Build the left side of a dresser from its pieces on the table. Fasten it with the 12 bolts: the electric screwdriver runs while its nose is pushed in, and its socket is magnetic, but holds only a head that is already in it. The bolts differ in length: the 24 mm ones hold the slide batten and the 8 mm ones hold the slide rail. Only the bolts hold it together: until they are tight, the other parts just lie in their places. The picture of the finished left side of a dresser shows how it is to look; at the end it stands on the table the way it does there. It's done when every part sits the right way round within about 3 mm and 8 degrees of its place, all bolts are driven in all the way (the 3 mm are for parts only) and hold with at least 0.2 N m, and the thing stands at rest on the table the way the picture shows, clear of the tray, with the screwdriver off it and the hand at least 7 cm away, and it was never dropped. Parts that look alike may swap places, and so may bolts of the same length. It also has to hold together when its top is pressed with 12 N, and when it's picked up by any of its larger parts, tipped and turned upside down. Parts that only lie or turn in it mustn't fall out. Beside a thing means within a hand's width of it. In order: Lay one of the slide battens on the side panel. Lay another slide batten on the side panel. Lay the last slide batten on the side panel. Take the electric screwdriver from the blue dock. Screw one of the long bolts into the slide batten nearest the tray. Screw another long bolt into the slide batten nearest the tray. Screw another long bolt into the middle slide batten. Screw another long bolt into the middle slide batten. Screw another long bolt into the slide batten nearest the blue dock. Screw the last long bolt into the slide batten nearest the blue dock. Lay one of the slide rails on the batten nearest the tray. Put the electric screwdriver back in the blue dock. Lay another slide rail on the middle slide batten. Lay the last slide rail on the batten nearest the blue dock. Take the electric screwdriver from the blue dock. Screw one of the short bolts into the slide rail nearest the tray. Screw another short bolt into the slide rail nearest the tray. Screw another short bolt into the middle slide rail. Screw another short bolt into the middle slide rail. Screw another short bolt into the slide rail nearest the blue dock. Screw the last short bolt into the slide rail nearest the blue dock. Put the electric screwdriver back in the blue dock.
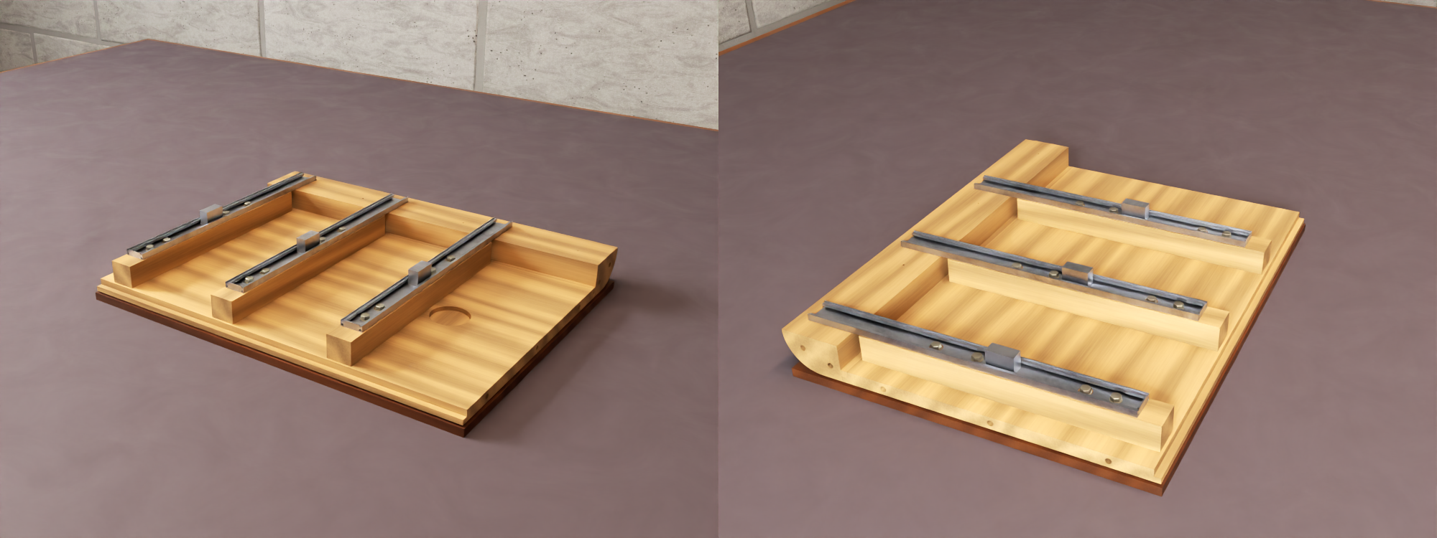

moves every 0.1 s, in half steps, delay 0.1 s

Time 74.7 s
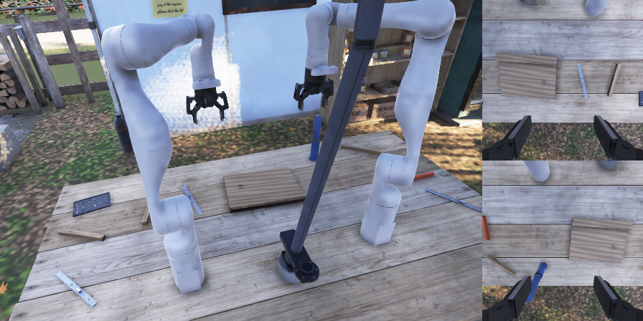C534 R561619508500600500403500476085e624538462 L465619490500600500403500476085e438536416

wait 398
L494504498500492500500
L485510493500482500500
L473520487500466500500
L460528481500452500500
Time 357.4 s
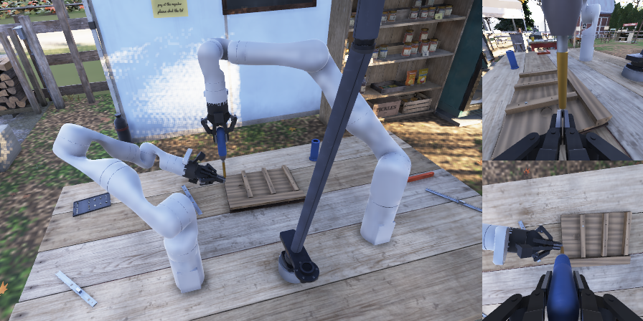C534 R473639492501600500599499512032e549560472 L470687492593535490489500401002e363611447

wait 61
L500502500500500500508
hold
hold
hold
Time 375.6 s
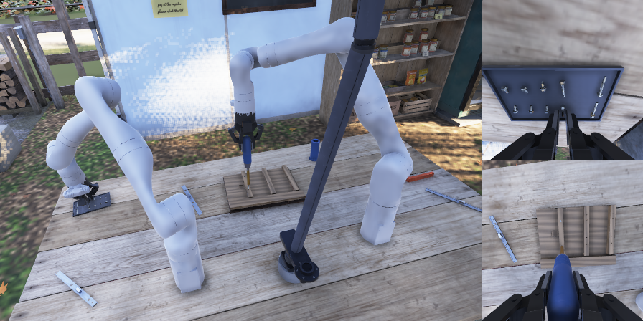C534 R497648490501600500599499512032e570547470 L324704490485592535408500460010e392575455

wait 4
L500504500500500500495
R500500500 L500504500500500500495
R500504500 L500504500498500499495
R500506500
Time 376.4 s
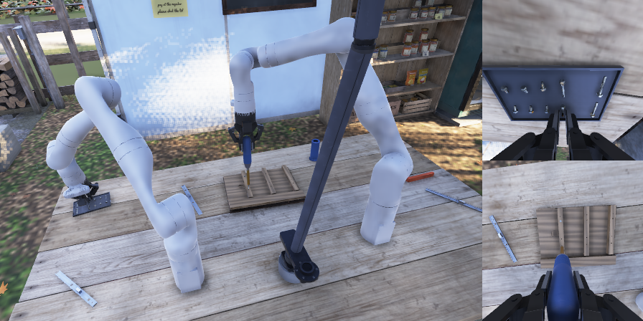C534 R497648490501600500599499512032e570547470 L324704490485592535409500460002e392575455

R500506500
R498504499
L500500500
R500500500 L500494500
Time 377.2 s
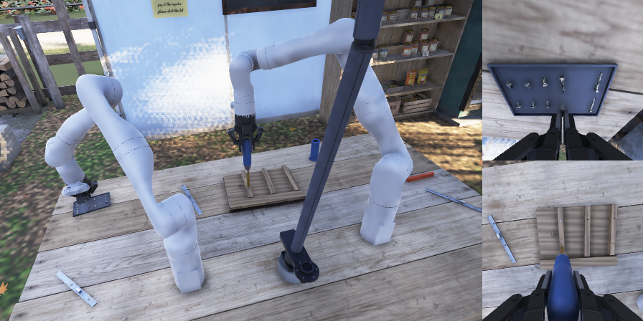C534 R497650490501600500599499512032e569548470 L324698490485593535408500460002e394572454

L500480500
L500490500
hold
hold
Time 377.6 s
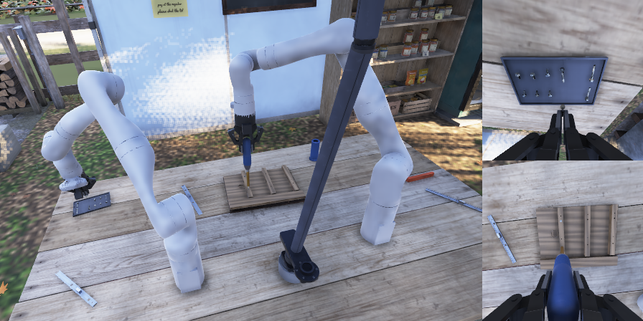C534 R497650490501600500599499512032e569548470 L324695490485593534408500460002e396571454

hold
hold
hold
hold
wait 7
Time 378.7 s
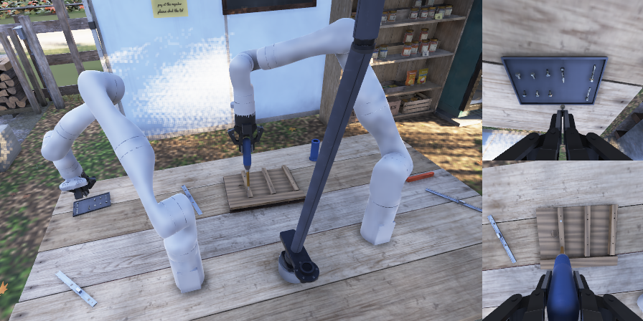C534 R497650490501600500599499512032e569548470 L324696490485593534408500460002e396571454

hold
hold
hold
hold
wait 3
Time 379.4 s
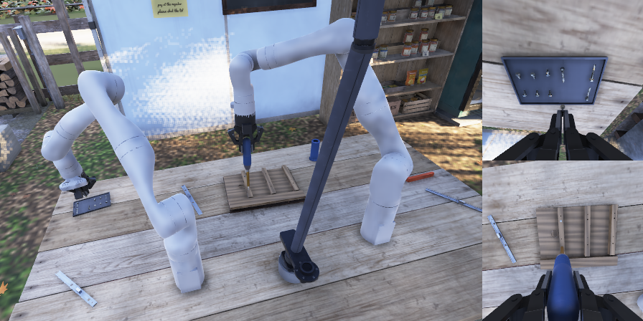C534 R497650490501600500599499512032e569548470 L324696490485593534408500460002e396571454

hold
hold
hold
hold
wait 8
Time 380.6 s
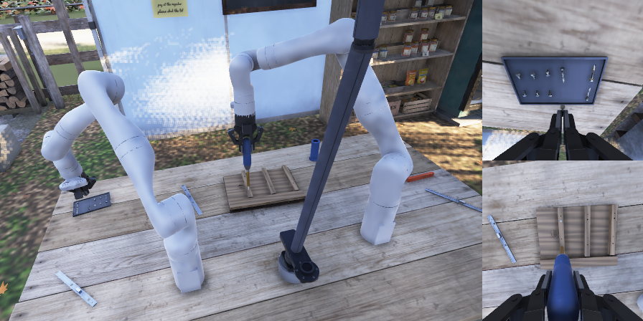C534 R497650490501600500599499512032e569548470 L324696490485593534408500460002e396571454

hold
hold
hold
hold
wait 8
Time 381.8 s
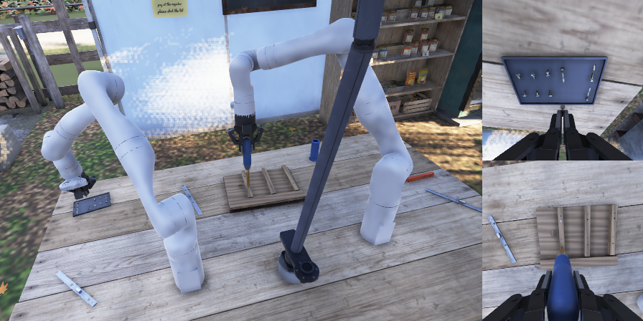C534 R497650490501600500599499512032e569548470 L324696490485593534408500460002e396571454

hold
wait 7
R500502500
R501506498
R503512499
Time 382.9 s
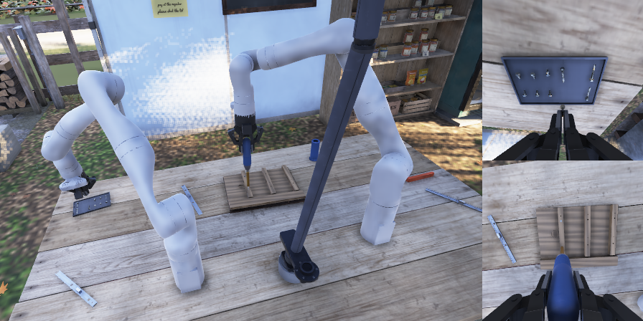C534 R497651490501600500599499512032e569548470 L324696490485593534408500460002e396571454

R502512501
R500508500
R500504500
R500504500
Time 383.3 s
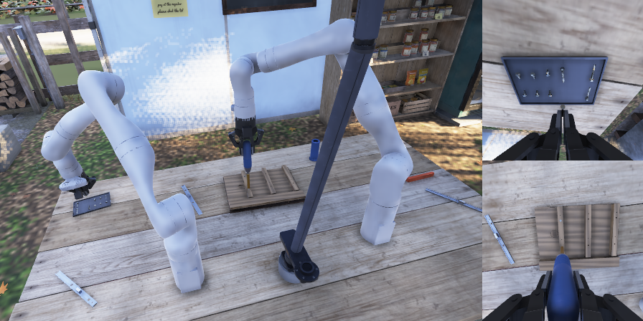C534 R497653490501600500599499512032e569548471 L324696490485593534408500460002e396571454

R500504500
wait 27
R500496500
R500494500
hold
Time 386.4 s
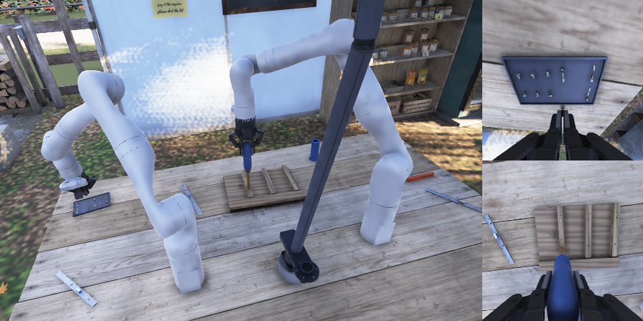C534 R497654490501600500599499512032e569548471 L324696490485593534408500460002e396571454

hold
R499498502
R499502502
R501502503
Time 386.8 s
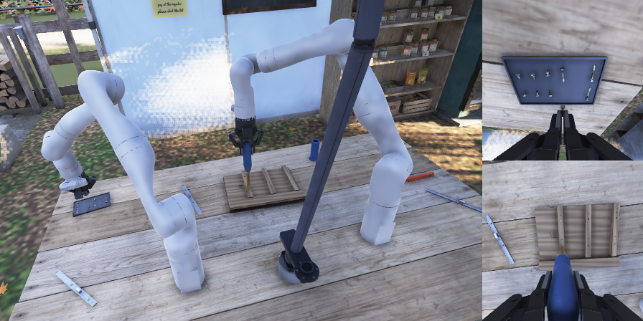C534 R497653490501600500599499512032e569548471 L324696490485593534408500460002e396571454

R502502501
hold
hold
hold
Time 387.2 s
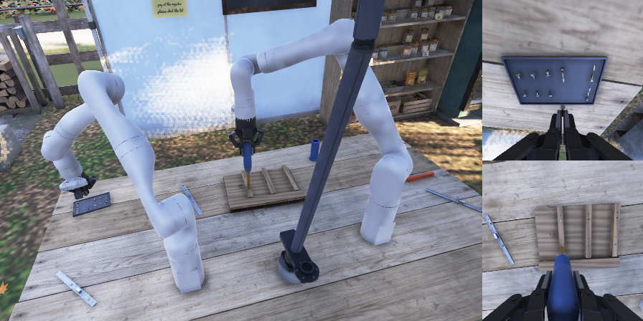C534 R498654490500600500599500512032e569548471 L324696490485593534408500460002e396571454

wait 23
L504498501502504501500
R500504500 L513496500501512503500
R501508498 L523494499499522504500
R501514498 L542492501499538504500e494474465
R501514498 L555490498498552506500e487468448
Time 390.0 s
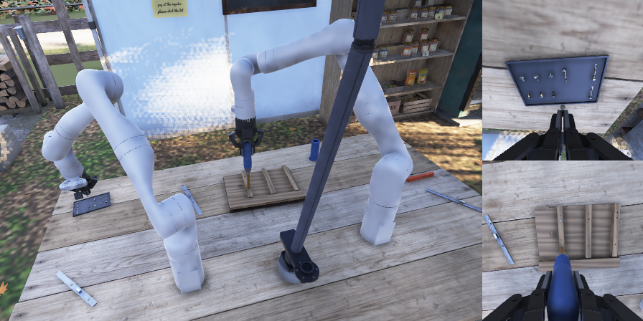C534 R498654490500600500599500512032e569548471 L328695490488592536404498472002e395567450

R500512500 L561486500500560508500e488468446
L568488503500564506500e490474451
L567490500500564508500e488478452
L567490500500564508500
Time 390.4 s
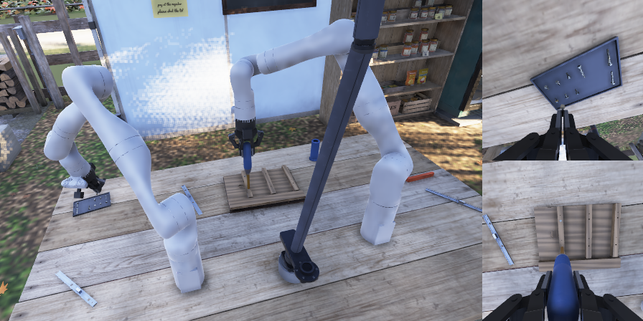C534 R497655490501600500599499512032e569548471 L342692490499592539402492517002e393561438

R501512498 L571488501502564507500
L571486501504564508500
L570488499506564508500
L570488503508564509500
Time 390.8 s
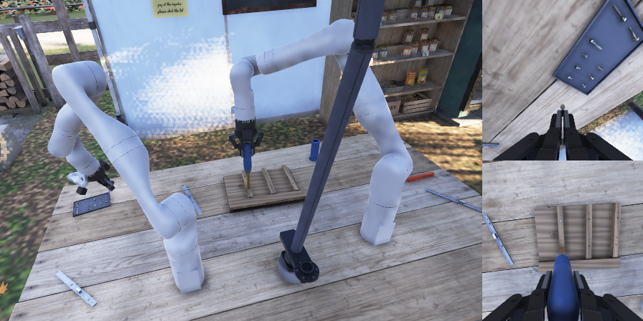C534 R497655490501600500599499512032e568548471 L357690490512592538422485560002e394557433

L570492499508564507500
R502512501 L574492504510566507500e492496479
L569492501513564506500
L571492501515562505500
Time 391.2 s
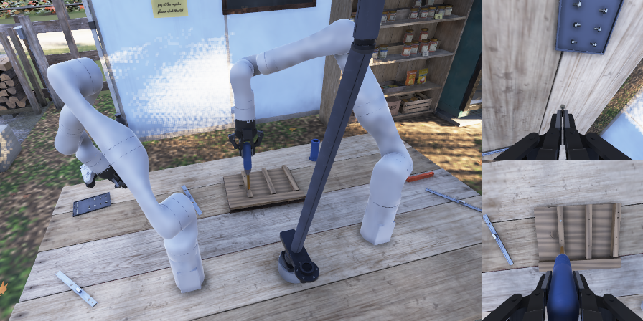C534 R497655490501600500599499512032e568549471 L372688490523590536460475589002e393556428

L568494498517560505500e483500474
L567494500519560506500
L566496498520558504500e474508471
R500512500 L568496498522558505500
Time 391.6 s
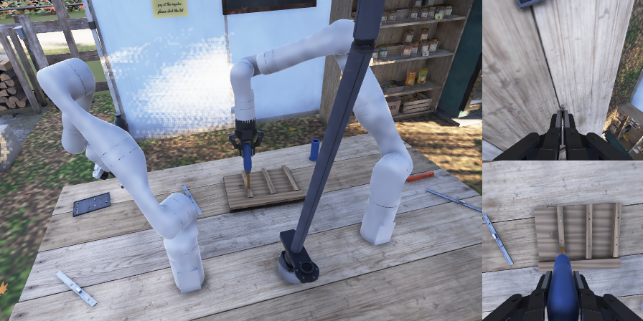C534 R497655490500600500599499512032e569549471 L387686490535587534505463593002e389556423

L568498498526558504500e467514471
L570498499528558505500
L570500499528558505500
R501512498 L571496501530558503500e464524480
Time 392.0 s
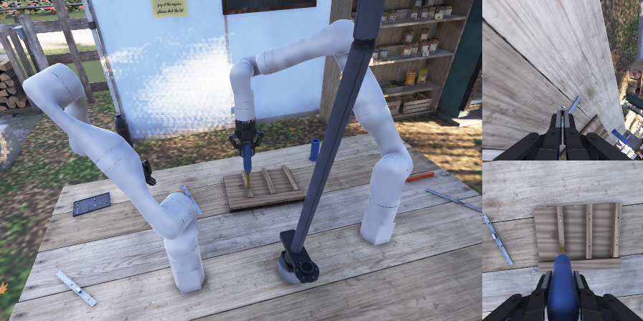C534 R497655490501600500599499512032e568549471 L402686490546583532544448573002e383559418

L567498500533556502500
L570498499535554503500
L571498499537554501500
L571498499539552502500
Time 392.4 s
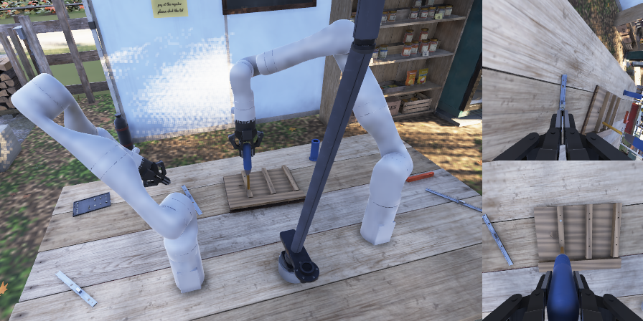C534 R497656490501600500599499512032e568549471 L417685490557577530569436533002e375565415

R500512500 L570502499541550502500
L571502499541550502500
L569502501544548501500
L571502501546548502500
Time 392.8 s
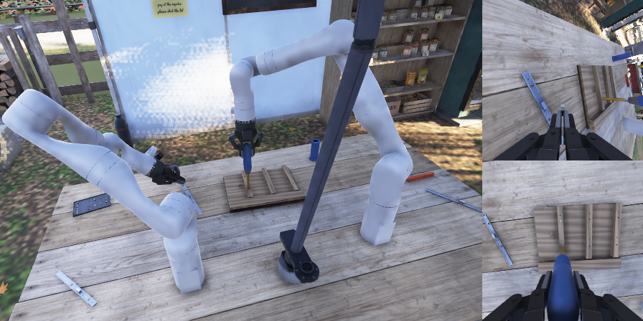C534 R497656490501600500599499512032e568549471 L432686490566569528574435485002e365576413

L569502501546546502500
L567500500548544500500
L567502500548542500500
L568502498548542500500
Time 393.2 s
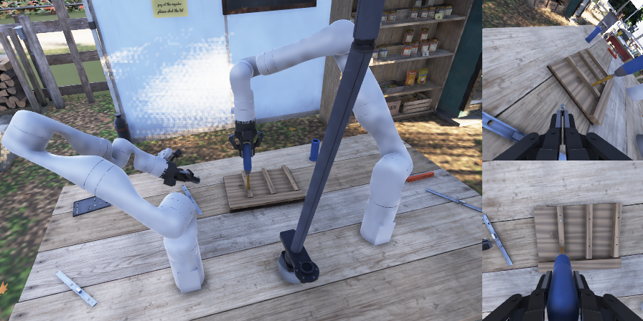C534 R497656490501600500599499512032e568549471 L447686490575560527562450439002e356591415

L570502499551542499500
R502512501 L570504499551542499500
L568504498547540498500
L557502499542534499500
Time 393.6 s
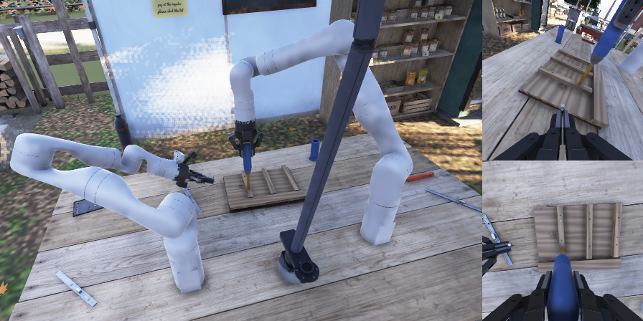C534 R497656490501600500599499512032e568549472 L462687490583551522537479409002e351610421

L540502500532524499500
L528500498521516500500
R501512498 L513502500
hold
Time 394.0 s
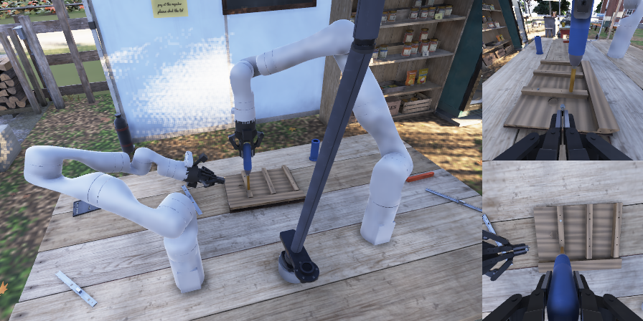C534 R497656490501600500599499512032e568549472 L470687490586547518521499402002e350617425

L500500500500500500500
R502510501
hold
hold
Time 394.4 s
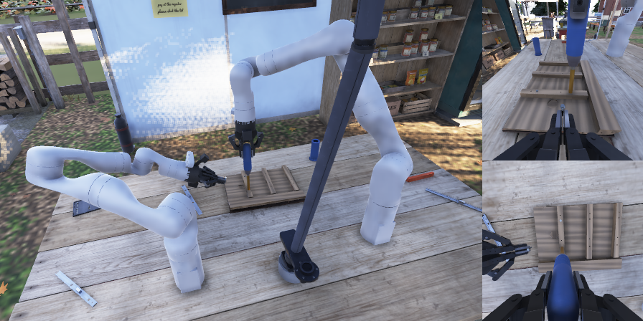C534 R497656490501600500599499512032e568549472 L471687490586547518521499402002e350617425

hold
hold
hold
hold
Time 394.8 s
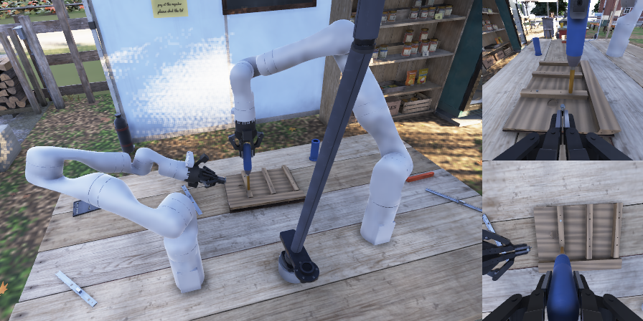C534 R497656490501600500599499512032e568549471 L470687490586547518521499402002e350617425

hold
hold
hold
hold
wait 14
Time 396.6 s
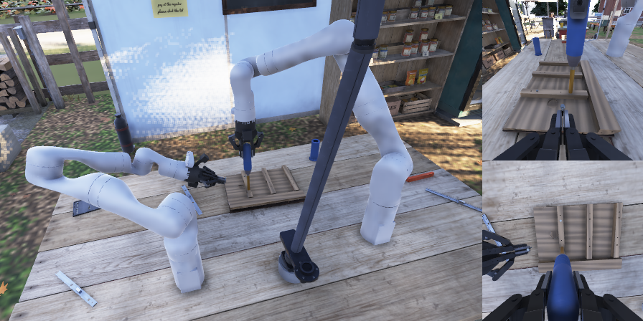C534 R497656490501600500599499512032e568549471 L470687490586547518521499402002e350617425

hold
hold
hold
hold
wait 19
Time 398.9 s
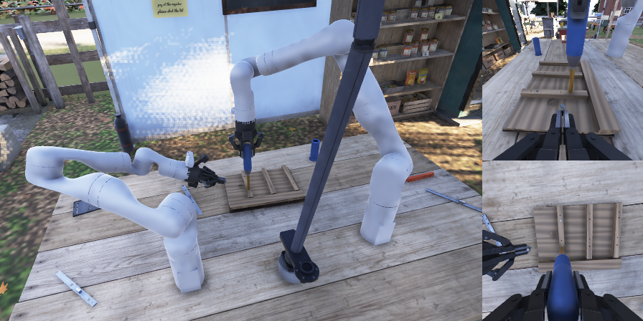C534 R497656490501600500599499512032e568549471 L470687490586547518521499402002e350617425

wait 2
R501500498
R501486498
R501462498
R501432498
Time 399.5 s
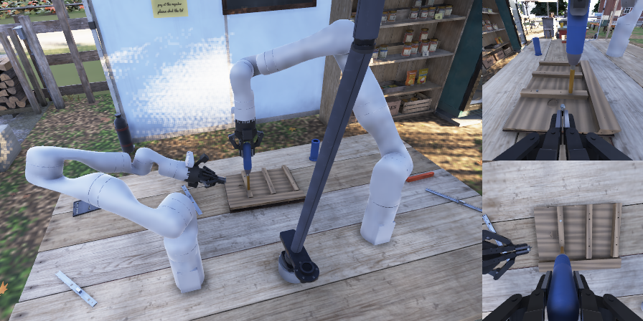C534 R497655490500600500599500512032e569548471 L470687490586547518521499402002e350617425

R496426499
R499450497
R501474498
R498486499
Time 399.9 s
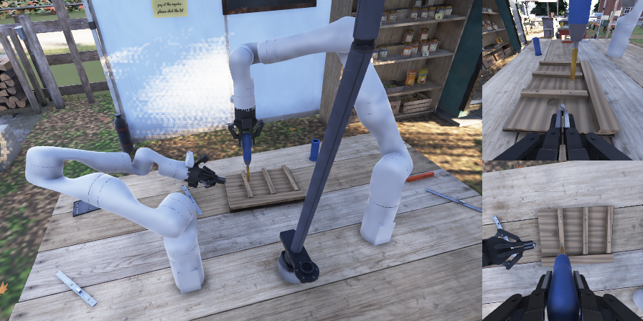C534 R498643490501600500599499512032e571546468 L470687490586547518521499402002e350617425

hold
hold
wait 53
R500496500
R494492500
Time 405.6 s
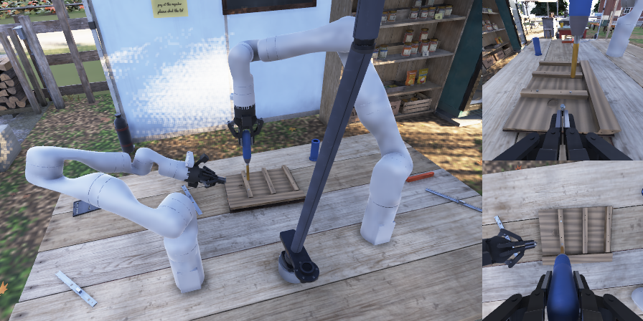C534 R497642490501600500599499512032e571546468 L470687490586547518521499402002e350617425

R485484502500498500500
R468472502e475516513
R451460503500496500500
R436454503
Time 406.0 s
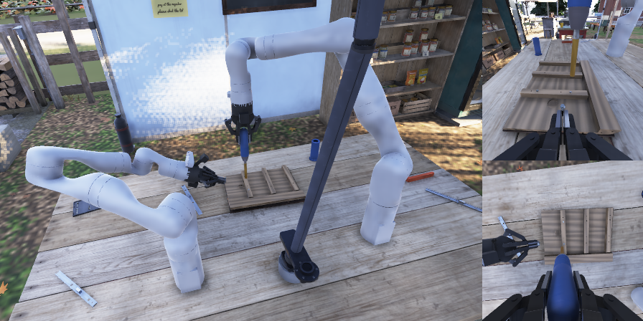C534 R492637490501600500599499513032e566549470 L470687490586547518521499402002e350617425

R430454503500496500500
R430464501500496500500
R439476502500496500500
R460498502
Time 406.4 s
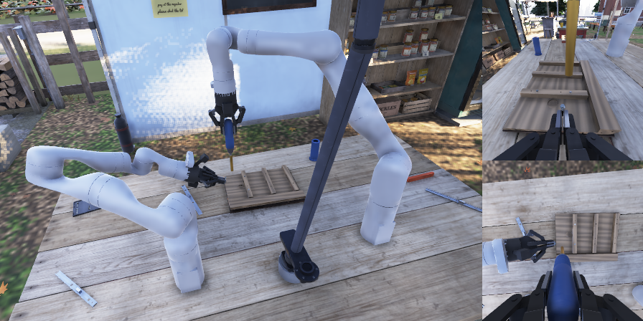C534 R478629491501600500599499516032e551559471 L471687490586547518521499402002e350617425

R482512503
R495512503502500501500
hold
hold
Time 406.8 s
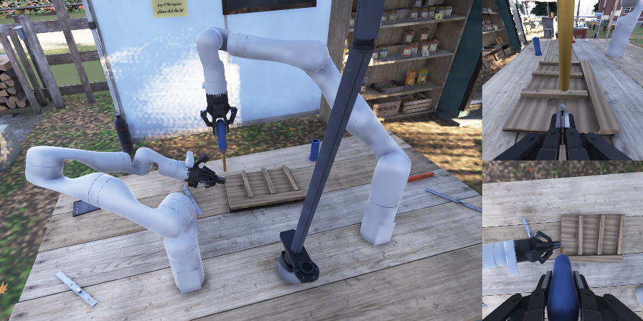C534 R474630491501600500599499517032e549561471 L470687490586547518521499402002e350617425

hold
R500498500
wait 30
R500500500
R498508499
R498520499
